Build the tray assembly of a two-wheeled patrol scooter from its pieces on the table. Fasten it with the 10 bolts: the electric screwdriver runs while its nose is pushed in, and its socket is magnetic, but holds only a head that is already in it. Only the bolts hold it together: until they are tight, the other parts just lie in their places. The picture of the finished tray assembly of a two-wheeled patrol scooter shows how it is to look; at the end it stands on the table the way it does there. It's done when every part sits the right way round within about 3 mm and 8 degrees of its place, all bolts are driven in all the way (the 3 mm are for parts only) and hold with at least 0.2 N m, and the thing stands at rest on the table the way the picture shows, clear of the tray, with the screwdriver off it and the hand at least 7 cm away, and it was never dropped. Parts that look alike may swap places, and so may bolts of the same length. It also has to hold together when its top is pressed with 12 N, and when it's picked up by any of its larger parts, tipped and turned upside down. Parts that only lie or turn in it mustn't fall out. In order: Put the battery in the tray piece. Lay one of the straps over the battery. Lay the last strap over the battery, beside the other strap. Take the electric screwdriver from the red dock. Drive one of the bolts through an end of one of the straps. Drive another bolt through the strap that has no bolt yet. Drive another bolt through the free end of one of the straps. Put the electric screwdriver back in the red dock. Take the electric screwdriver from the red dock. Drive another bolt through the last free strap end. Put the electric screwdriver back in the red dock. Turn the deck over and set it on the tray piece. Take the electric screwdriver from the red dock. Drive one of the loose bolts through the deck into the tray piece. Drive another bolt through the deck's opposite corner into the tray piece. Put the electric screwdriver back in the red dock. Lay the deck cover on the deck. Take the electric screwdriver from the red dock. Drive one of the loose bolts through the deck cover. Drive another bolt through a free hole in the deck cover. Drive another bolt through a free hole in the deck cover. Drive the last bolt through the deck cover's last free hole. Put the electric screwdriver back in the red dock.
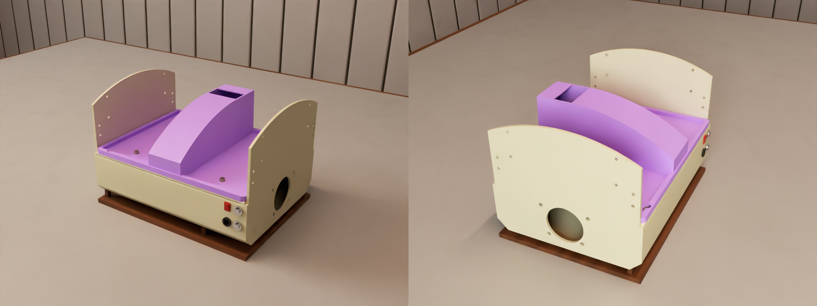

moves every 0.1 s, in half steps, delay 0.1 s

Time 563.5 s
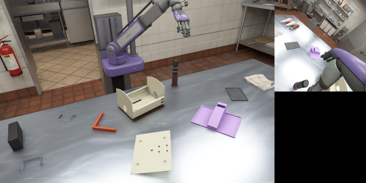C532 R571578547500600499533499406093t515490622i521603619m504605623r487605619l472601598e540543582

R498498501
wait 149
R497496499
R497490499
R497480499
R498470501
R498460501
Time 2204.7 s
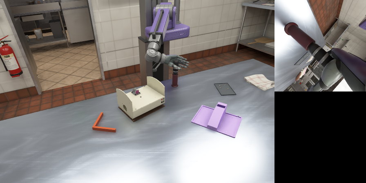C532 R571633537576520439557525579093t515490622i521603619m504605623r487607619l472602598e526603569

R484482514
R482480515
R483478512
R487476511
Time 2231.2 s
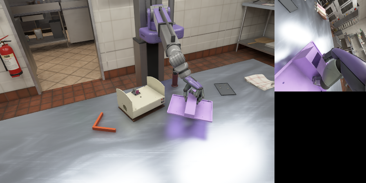C532 R568642456483594470594506466039t515518622i524570623m507572623r492528564l484531557e548588501

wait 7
Rt502524493m499485495
hold
hold
hold
R497490503
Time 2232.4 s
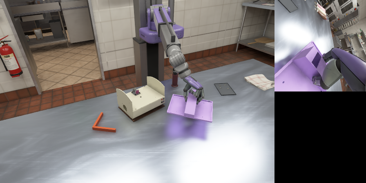C532 R568642456483594470594506466038t516518622i524570623m506572623r492528564l484531557e548588501

R495480504500498500500
R491468505
R490456508500496500500
R486446509501494502500
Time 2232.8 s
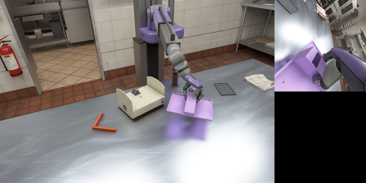C532 R567638456483594470594506467038t516518622i524570623m506572623r492528564l484531557e547584502

R486438509501494502500t501523494
R484438510501494502500
R482438510498494501500
R477444514499492503500t501524494
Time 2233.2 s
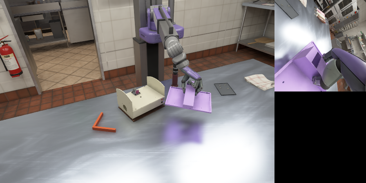C532 R564627458483594469595508471039t516518622i524570623m506572623r492528564l484531557e544574503

R470450517501488502500
R460462520501484504500
R451472523499482504500
R446480529499480504500
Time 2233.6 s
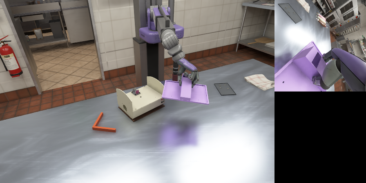C532 R557618461484593467598509480039t516518622i524570623m506572623r492528564l484531557e537566504

R439484533502478506500
R432484536502474506500
R421482540500470506500
R412478545501466508500
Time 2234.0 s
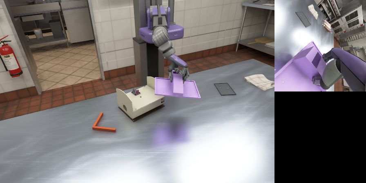C532 R545615467486593465599513496039t516518622i524570623m506572623r492528564l484531557e525563507

R405478549501464508500t500524494
R401478551501464510500
R399478551501464510500
R399478551501462510500
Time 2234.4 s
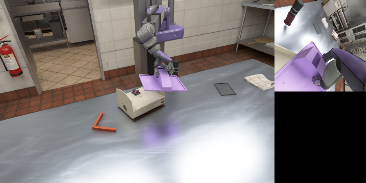C532 R526611477490592462596519521039t515518622i524570623m506572623r492528564l484531557e509559511

R401480551501462510500
R408486546503466508500
R417494543503470508500
R435500533503476508500t502524494i499491499
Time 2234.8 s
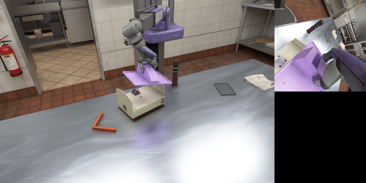C532 R507608486495592460587524544039t515518622i524570623m506572623r492528564l484531557e494556515

R455504524502482506500
R477502512501490504500
R491500505i499490498
hold
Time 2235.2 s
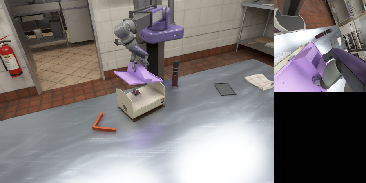C532 R499609490497592460581526553039t515518622i524570623m506572623r492528564l484531557e490556515

hold
hold
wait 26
Rm500485494
hold
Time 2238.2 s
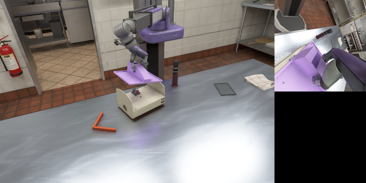C532 R499609490496592461581526553039t515518622i524570623m506572623r492528564l484531557e490556515

hold
Ri498491498
hold
hold
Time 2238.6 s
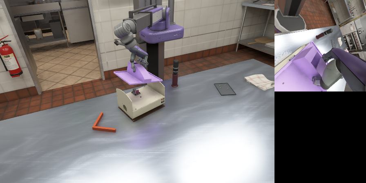C532 R499609490496592461581526553039t516518622i524570623m507572623r492528564l484531557e490556515

hold
hold
hold
Rm499485495
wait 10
Ri500491499
hold
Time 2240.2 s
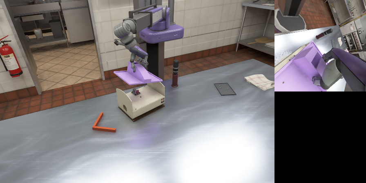C532 R499609490496592461581526553039t516518622i524570623m507572623r492528564l484531557e490556515

hold
Ri499491498
hold
hold
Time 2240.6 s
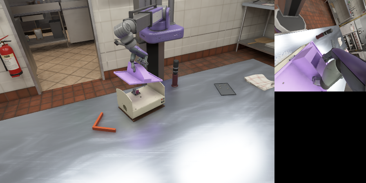C532 R499609490496592461581526553039t516518622i524570623m507572623r492528564l484531557e490556515

hold
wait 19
R501502502
R501508502497500499500
R500516500
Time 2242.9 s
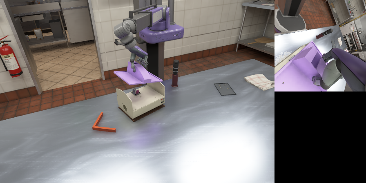C532 R499609490496592461581526553039t516518622i524570623m507572623r492528564l484531557e490556515

R500522500495498497500
R500526500
R498528501
R499528503497500499500
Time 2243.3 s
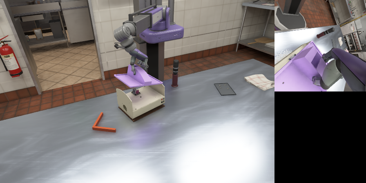C532 R499614490498591458580526553039t516518622i524570623m507572623r492528564l484531557e489561516

R501528502
R501526502
R501522502
R501516502
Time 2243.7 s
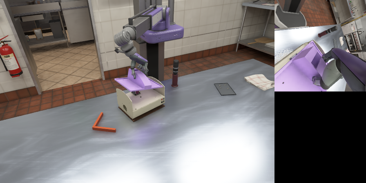C532 R499620490498590457581527553039t516518622i524570623m507572623r492528564l484531557e489567516

R501510502t502524493
R501504502
hold
hold
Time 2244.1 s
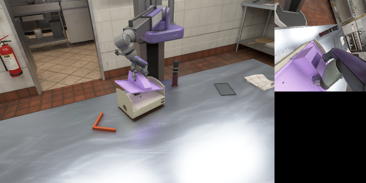C532 R499623490498590457581527553039t516518622i524570623m507572623r492528564l484531557e489568516

Rt501524494
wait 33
Rt500524493
hold
hold
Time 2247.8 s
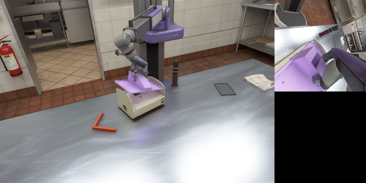C532 R499623490498590457581527553039t516518622i524570623m507572623r492528564l484531557e489568516

Ri499492498m499484494
Rt501524494
Ri499492499
hold
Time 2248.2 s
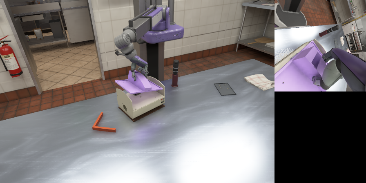C532 R499623490498590457581527553039t516518622i524570622m507572623r492528564l484531557e489568516

hold
hold
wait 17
Rt502524494
hold
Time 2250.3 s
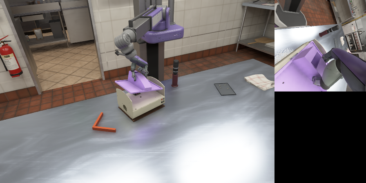C532 R499623490498590457581527553039t516518622i524570623m507572623r492528564l484531557e489568516

hold
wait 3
Ri499491498
hold
Rt500524493
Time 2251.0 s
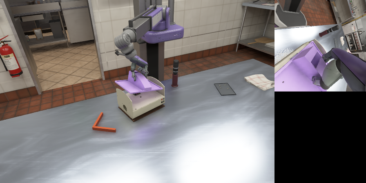C532 R499623490498590457581527553039t516518622i524570623m507572623r492528564l484531557e489568516

hold
R501500504i499492499
R504504505t501524494
R506512506
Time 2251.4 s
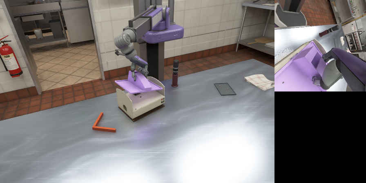C532 R499623490498590457581527553039t516518622i524570623m507572623r492528564l484531557e489569517

R509522508500498500500
R507528508
R504532507
R501532504
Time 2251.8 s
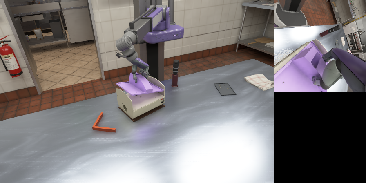C532 R500628491499591458580526554039t516518622i524570623m507572623r492528564l484531557e490573518

R501530502501500497500
R498526501504500494500
R496522499508500491500
R495518497507500489500
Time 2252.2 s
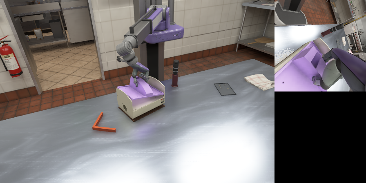C532 R500634491501591459581523554039t516518622i524570623m507572623r492528564l484531557e488579516

R495514497507500489500
R495512497507500489500
R496512499507500489500
R496512499507500489500
